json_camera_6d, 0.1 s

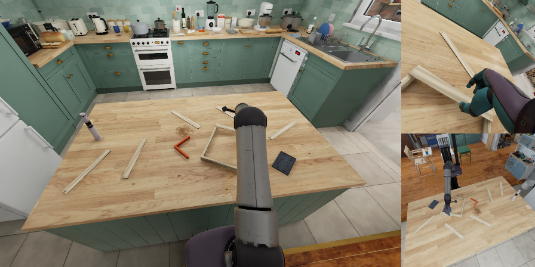R 249 -56 1049, 0 71 71, 37 -66 66, 24, tips 15 20 124, 15 74 126, 7 43 74, -10 41 66, -21 39 60. Base. Camera 790, 0 -70 -71
{"arm": {"position": [0.249, -0.056, 1.049], "rotation": [-0.928, -0.264, 0.263, 0.373, -0.656, 0.656], "gripper": 0.024, "thumb": [0.015, 0.020, 0.124], "index": [0.015, 0.074, 0.126], "middle": [0.007, 0.043, 0.074], "ring": [-0.010, 0.041, 0.066], "little": [-0.021, 0.039, 0.060]}, "base": [0.000, 0.000, 0.000]}

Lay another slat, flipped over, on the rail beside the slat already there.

{"arm": {"position": [0.251, -0.056, 1.049], "rotation": [-0.928, -0.266, 0.262, 0.373, -0.655, 0.657], "gripper": 0.025, "thumb": [0.015, 0.020, 0.124], "index": [0.015, 0.074, 0.126], "middle": [0.007, 0.044, 0.074], "ring": [-0.010, 0.040, 0.065], "little": [-0.021, 0.039, 0.060]}, "base": [0.000, 0.009, 0.000]}
